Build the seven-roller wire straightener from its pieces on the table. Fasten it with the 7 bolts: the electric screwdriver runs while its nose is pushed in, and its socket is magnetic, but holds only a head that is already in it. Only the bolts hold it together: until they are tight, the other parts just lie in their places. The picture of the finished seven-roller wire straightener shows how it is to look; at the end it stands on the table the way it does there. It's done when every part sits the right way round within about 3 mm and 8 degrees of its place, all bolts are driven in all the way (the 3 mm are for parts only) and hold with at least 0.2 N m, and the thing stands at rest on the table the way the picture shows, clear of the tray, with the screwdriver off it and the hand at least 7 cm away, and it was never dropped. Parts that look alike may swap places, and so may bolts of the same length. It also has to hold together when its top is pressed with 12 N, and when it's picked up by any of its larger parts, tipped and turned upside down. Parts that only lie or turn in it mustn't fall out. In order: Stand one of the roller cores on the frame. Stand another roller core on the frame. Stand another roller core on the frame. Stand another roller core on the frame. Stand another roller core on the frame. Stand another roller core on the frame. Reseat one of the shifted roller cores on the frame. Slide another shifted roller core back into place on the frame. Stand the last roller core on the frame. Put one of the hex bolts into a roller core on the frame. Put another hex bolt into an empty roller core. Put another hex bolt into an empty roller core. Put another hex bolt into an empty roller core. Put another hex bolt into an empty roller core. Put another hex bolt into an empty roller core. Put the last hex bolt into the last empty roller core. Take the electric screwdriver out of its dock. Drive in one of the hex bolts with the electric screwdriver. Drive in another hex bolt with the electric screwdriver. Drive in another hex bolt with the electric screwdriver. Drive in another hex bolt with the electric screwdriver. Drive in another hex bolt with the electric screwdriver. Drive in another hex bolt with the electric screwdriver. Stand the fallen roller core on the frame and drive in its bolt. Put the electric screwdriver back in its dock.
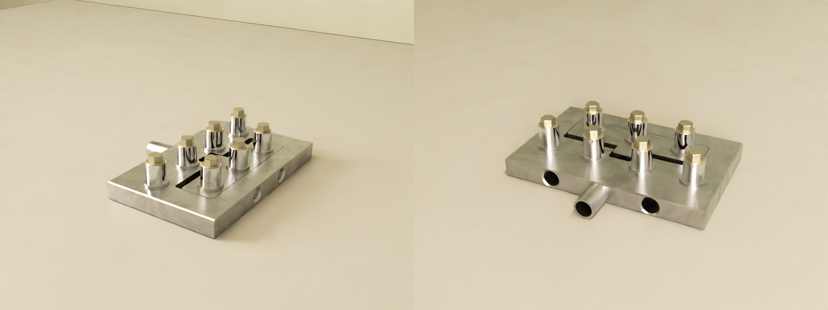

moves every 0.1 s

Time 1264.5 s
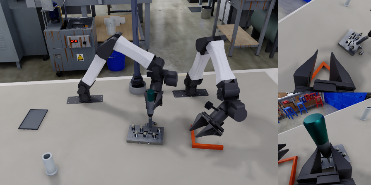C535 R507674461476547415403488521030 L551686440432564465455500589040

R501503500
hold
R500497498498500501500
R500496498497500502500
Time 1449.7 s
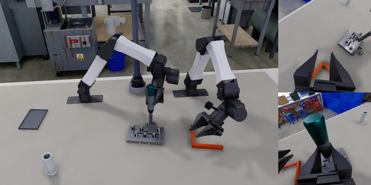C535 R508666460474541413404491525030 L551686440432564465455500589040

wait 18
R499487499
R499488499
R499490500
R500492501
R500494502
R500494501
hold
hold
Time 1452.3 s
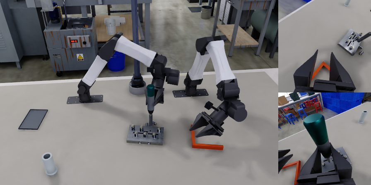C535 R508667461474541412404491525030 L551686440432564465455500589040

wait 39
R499491499
hold
R500493499
R500494499
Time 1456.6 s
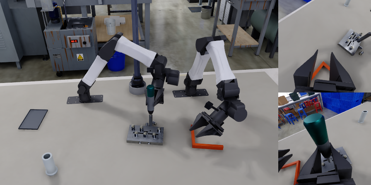C535 R508668461474541413404491525030 L551686440432564465455500589040

R501494499
R501495499
R501496499495500500500
R501498499496500500500
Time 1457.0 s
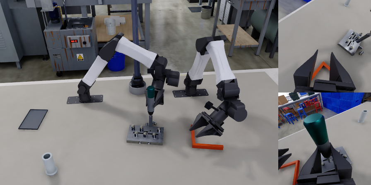C535 R508669461473541413404491525030 L551686440432564465455500589040

R501498499497500500500
R500498499498500500500
R500497499
R499496499
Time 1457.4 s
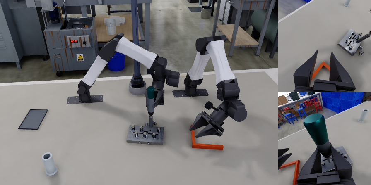C535 R508670461473541413404491525030 L551686440432564465455500589040

R499494498
hold
R499493498
R498494499498499500500
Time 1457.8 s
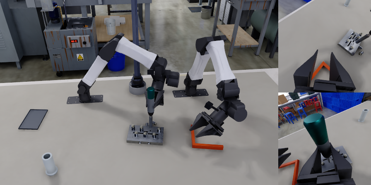C535 R508670460473541413404491525030 L551686440432564465455500589040

R498500500501499500500
R499505501504500500500
R501511502507500499500
R501513503508500500500
